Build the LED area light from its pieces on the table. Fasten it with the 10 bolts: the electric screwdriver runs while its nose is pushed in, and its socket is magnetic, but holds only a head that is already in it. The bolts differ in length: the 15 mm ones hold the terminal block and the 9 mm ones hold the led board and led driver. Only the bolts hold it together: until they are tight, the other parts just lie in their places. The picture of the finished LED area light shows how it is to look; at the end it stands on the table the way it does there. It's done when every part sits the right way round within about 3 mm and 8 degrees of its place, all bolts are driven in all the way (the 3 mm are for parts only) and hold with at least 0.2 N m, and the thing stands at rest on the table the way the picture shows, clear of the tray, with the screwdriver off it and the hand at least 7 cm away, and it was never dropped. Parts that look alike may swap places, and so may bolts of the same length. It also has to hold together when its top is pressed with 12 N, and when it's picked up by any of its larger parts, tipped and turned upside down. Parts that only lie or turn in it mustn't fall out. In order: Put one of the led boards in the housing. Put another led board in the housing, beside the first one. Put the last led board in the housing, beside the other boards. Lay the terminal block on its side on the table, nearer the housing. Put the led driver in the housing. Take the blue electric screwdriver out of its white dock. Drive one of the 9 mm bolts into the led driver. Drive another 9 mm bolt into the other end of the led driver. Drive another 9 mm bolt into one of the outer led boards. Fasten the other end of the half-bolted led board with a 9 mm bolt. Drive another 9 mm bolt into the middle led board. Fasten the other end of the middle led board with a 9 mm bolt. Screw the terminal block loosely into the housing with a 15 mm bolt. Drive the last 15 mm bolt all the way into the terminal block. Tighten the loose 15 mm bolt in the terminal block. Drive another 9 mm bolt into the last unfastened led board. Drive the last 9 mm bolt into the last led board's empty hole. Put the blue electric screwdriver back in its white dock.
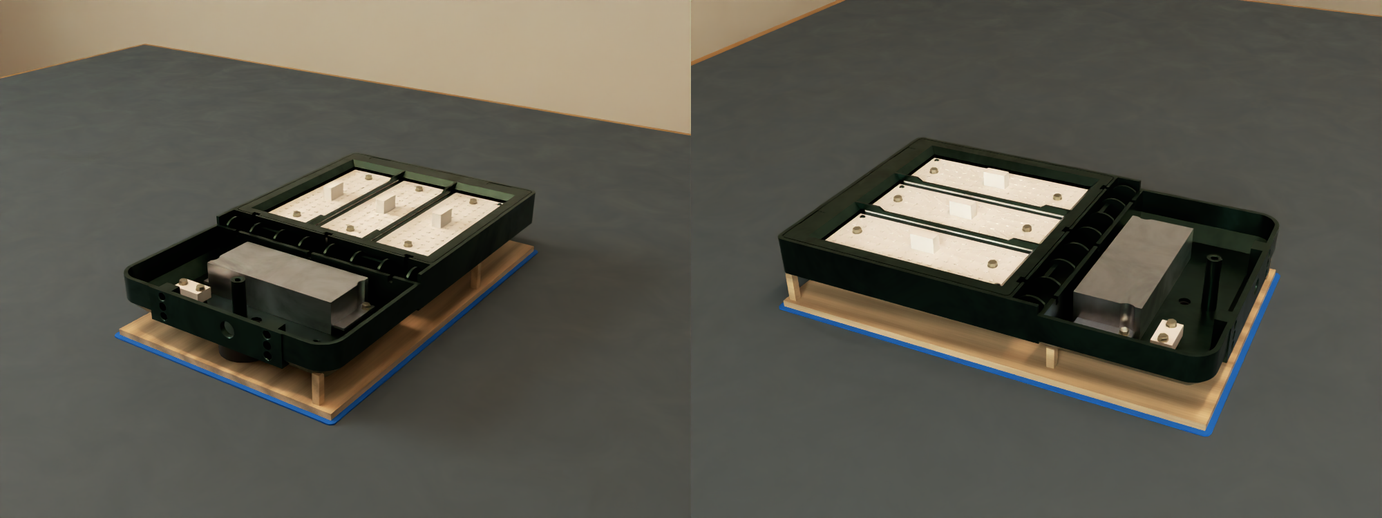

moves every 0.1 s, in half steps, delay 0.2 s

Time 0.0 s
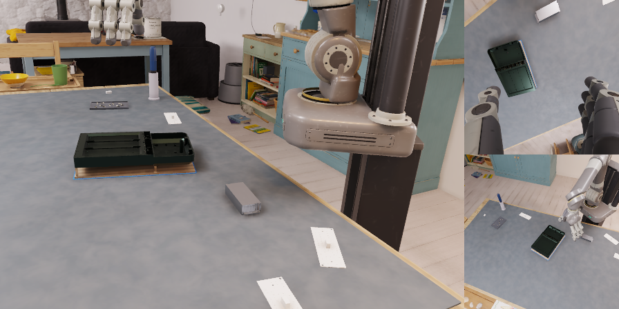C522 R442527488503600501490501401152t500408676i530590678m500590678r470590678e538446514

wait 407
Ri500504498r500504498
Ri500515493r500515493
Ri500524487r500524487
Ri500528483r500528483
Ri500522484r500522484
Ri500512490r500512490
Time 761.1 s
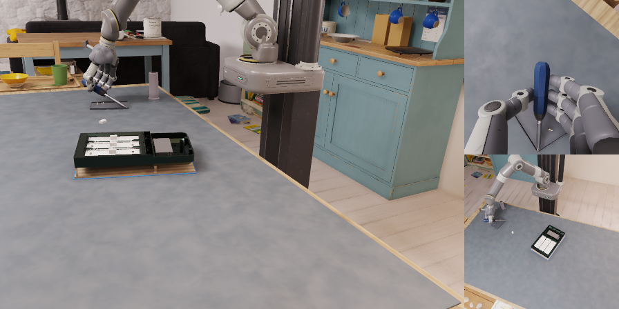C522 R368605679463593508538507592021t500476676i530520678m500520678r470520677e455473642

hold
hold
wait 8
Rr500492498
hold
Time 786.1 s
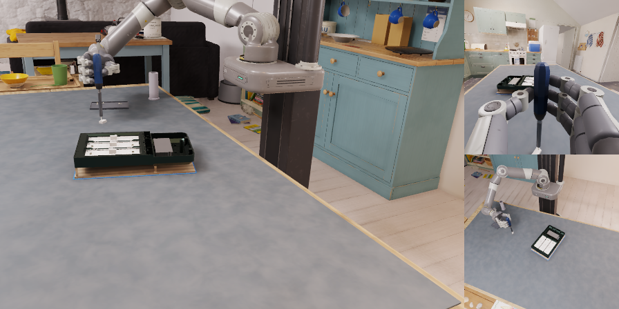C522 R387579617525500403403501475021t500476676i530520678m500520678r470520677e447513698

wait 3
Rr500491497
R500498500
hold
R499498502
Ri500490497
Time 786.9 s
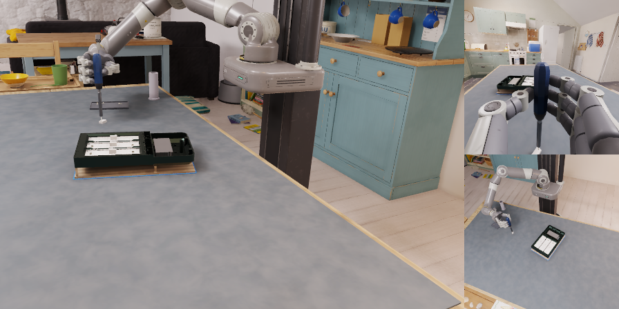C522 R387579617525500403403501475021t500476676i530520678m500520678r470520677e447513698

R500498500
hold
hold
hold
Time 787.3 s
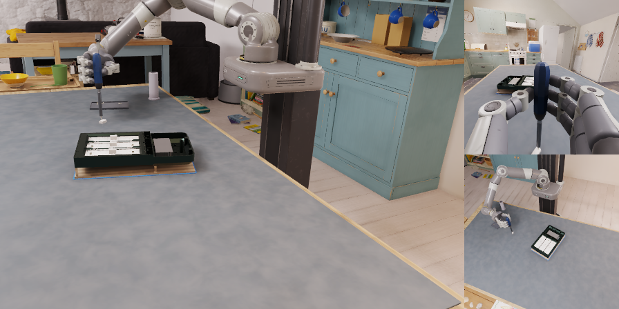C522 R387579618525500403403501475021t500476676i530520678m500520678r470520677e447513698

hold
hold
hold
hold
hold
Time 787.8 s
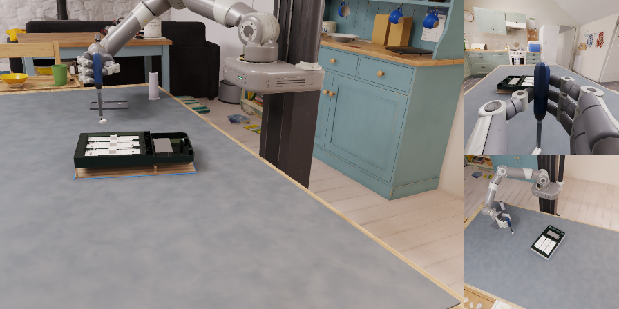C522 R387579617525500403403501475021t500476676i530520678m500520678r470520677e447513698

hold
hold
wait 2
R502502499
R501506498
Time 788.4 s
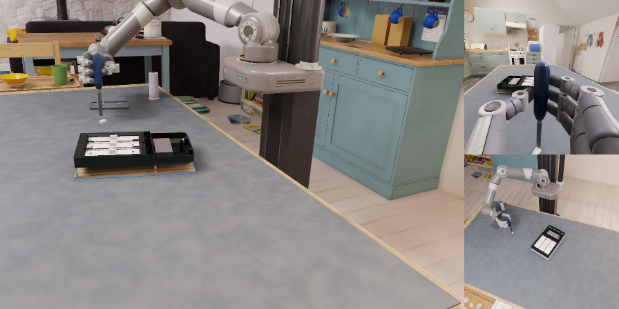C522 R387579617525500403403501475021t500476676i530520678m500520678r470520677e447513698

R501506496
R499502498
hold
Rm500487495
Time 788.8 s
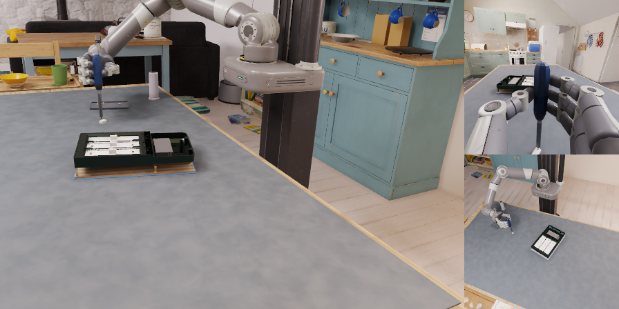C522 R387580617525500403403501475021t500476676i530520678m500520678r470520677e446514698

hold
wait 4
R500496500
R500490500
R499484498
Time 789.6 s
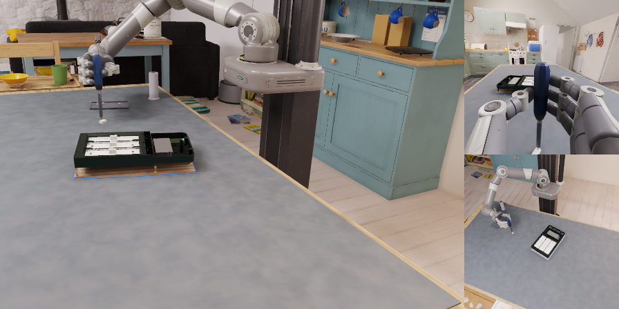C522 R387580617525500403403501475021t500476676i530520678m500520678r470520677e447514698

R501484498498502501500
R501490498
R500496500498500501500
hold
